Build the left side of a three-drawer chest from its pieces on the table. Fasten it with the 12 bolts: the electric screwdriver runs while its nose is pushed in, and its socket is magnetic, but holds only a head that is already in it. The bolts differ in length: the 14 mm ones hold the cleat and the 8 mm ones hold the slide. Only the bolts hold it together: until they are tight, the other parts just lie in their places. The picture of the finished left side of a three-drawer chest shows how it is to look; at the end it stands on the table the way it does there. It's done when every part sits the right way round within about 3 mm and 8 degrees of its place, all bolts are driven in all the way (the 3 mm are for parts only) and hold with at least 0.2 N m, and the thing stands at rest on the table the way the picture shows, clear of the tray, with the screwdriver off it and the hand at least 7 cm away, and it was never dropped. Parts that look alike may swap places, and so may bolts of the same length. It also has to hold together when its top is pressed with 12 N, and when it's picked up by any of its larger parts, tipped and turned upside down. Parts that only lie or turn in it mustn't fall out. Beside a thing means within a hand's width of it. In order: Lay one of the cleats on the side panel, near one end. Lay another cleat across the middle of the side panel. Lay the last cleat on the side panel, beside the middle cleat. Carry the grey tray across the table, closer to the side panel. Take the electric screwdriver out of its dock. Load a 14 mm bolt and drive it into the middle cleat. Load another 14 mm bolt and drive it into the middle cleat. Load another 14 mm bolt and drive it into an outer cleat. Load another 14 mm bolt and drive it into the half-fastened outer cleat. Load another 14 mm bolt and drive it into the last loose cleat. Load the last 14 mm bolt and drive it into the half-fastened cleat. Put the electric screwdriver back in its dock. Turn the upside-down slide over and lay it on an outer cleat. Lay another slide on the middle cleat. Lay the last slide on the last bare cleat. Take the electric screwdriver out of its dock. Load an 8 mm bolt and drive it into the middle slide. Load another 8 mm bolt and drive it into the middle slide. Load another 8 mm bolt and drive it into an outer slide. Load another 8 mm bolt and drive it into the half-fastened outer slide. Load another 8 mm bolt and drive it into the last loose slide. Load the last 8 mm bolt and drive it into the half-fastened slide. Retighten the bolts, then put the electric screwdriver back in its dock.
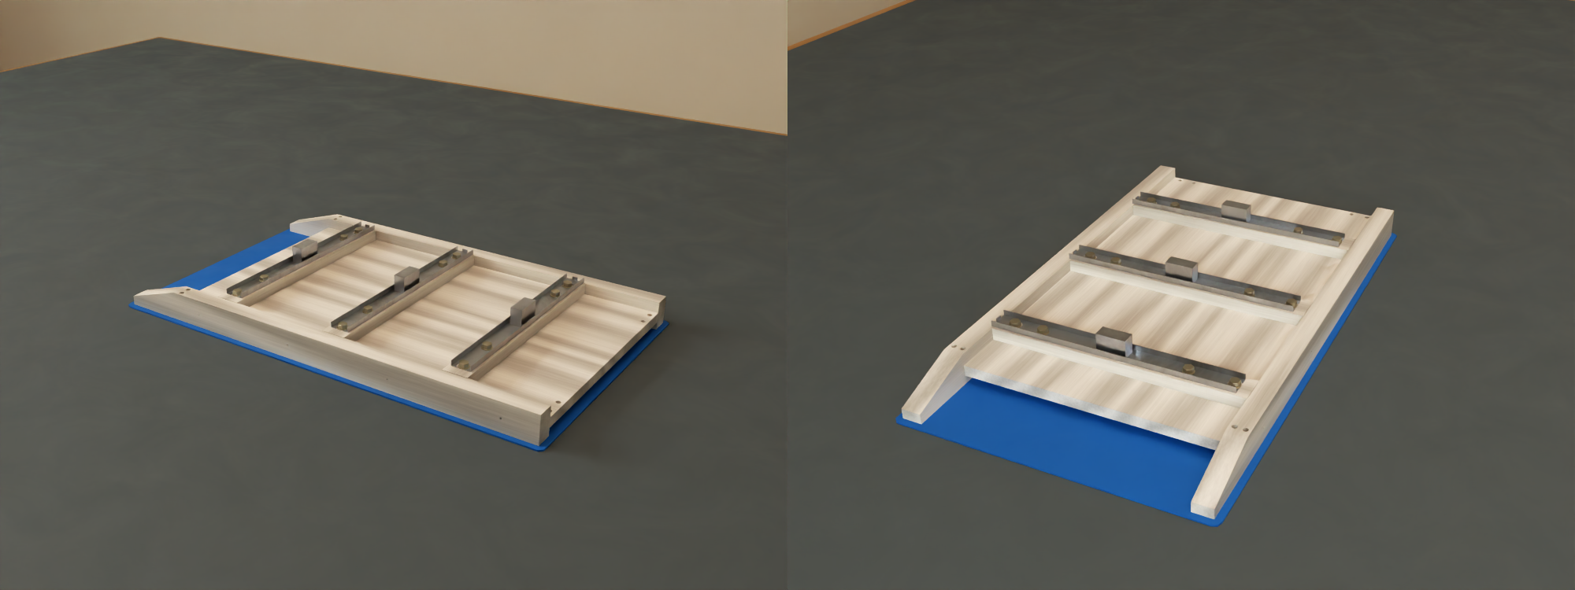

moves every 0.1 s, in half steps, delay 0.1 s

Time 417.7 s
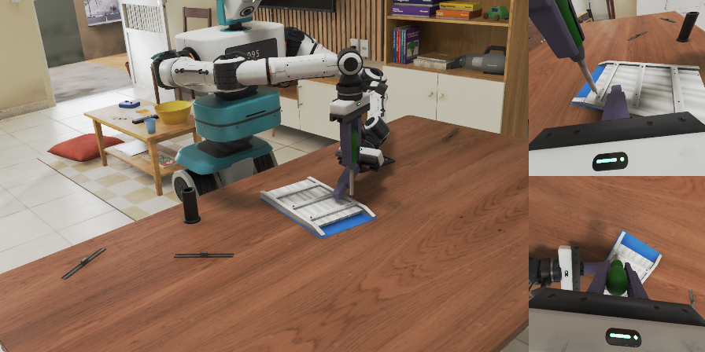C524 R551650605499600499442498419034e475587613 L539678612448547429420501560000e583629731

hold
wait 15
L500502500
L499506502
L499510502
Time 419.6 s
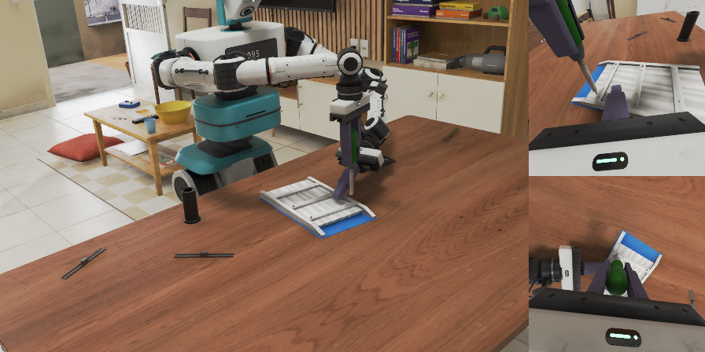C524 R551650605499600499442498419034e475587613 L539678612448548429420501559000e583629731

L500510500
L500508500
L500506500
L502506501
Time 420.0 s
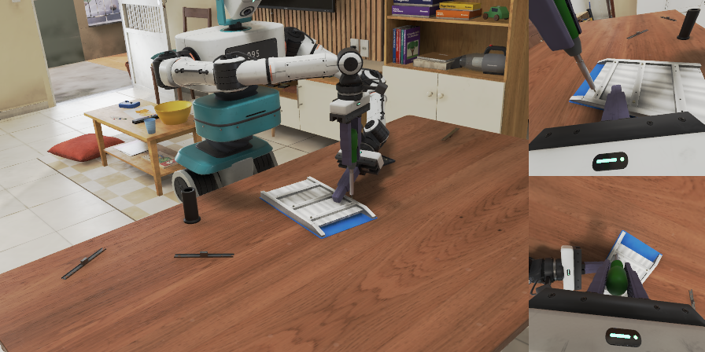C524 R551650605499600499442498419034e475587613 L539680612448547429420501559000e582630731

L502508501
L502510501
hold
hold
